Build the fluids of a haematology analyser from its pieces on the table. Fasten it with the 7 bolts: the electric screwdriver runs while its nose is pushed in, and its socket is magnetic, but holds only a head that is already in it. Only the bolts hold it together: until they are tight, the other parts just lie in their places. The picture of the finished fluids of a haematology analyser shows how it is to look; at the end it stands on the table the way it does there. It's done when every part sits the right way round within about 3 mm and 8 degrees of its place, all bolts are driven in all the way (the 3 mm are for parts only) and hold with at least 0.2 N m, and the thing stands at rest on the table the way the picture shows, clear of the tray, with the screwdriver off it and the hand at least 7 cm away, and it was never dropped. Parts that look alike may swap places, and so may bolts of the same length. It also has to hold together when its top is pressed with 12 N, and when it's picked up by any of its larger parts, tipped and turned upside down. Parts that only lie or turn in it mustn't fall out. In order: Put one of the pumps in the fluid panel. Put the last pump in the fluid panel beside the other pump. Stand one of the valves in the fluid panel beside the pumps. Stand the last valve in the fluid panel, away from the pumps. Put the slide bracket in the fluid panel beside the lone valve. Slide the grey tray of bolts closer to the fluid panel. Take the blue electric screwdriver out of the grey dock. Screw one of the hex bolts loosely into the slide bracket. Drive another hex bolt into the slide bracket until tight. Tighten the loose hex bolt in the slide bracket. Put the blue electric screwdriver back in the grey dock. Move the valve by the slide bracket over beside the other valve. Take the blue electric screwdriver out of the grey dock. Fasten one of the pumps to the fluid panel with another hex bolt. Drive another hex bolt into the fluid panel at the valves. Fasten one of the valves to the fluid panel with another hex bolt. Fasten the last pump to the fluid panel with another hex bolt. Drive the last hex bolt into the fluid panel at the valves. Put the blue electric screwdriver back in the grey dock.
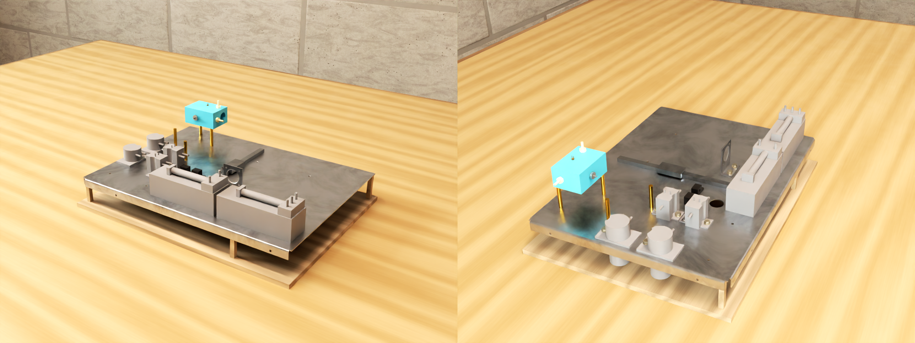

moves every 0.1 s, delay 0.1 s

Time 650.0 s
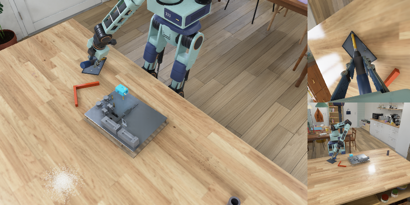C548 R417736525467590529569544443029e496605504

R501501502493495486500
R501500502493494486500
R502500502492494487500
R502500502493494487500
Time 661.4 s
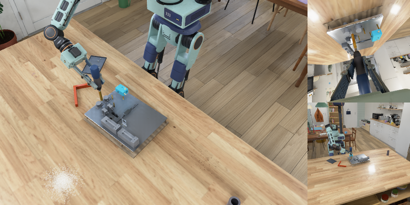C548 R438705456567550445564500577029e440619546

hold
hold
hold
hold
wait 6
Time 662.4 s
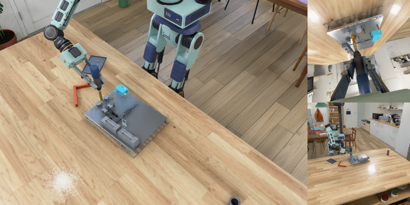C548 R438705456567550445564500577029e440619546

hold
hold
hold
hold
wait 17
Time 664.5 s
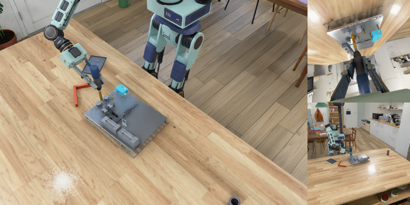C548 R438705456567550445564500577029e440619546

hold
hold
hold
hold
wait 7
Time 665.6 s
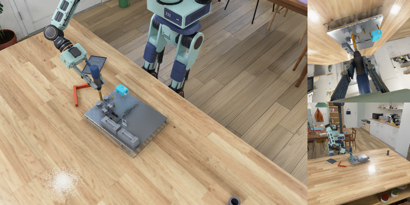C548 R438705456567550445564500577029e440619546

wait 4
R500500500
R499502500
R499504501
R499505501
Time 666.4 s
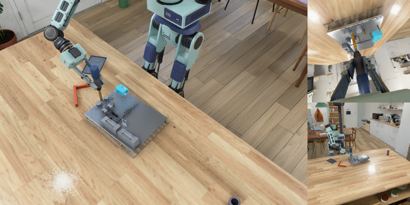C548 R438706456567550445564500577029e440620546

R499505501
R498504500
R498503499
R499502499
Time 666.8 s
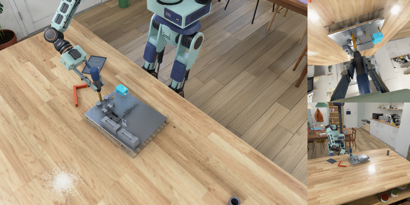C548 R437709455567550445564500577029e439622546

R500501499
hold
R501499500
R501499501
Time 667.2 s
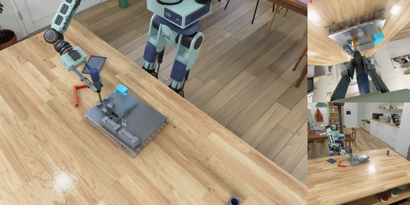C548 R437709455567550445564500577029e439623545

R500499502
hold
R499499501
hold
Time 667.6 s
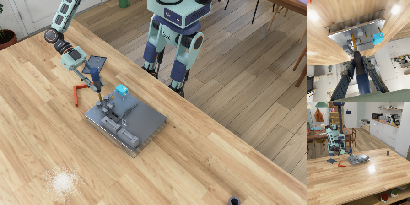C548 R437709456567550445564500577029e439622546

R499500500
hold
R500500499
hold
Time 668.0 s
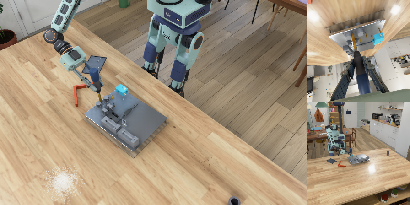C548 R437709455567550445564500577029e439623546

R501500500
R501501501
R500501501
R500501500
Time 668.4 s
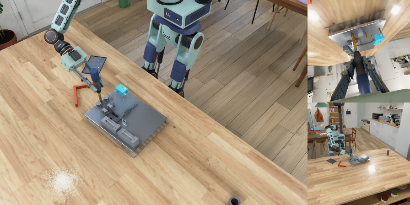C548 R437710455567550445564500577029e439623546

R500501500
R500502500
hold
R500502500
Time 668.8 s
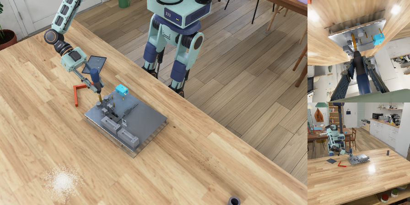C548 R437710455567550445564500577029e439624545

hold
R500500500
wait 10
R501501500
hold
R501501501
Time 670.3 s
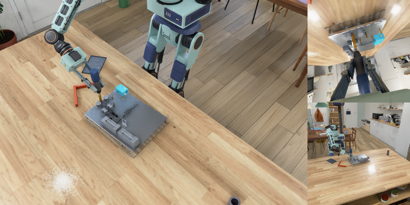C548 R437710455567550445564500577029e439623546

R500501502
R499501502
R498501501
hold
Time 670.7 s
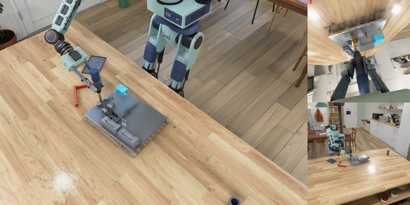C548 R437710456567549444564501577029e439624546

R499501500
R500501499
R501501498
R502501498
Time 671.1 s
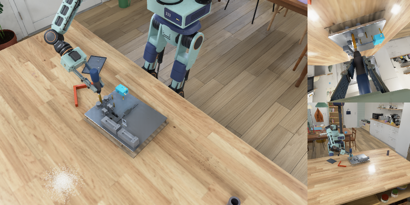C548 R437710455567550445564500577029e439624545

R503500499
hold
R501501501
R500501501
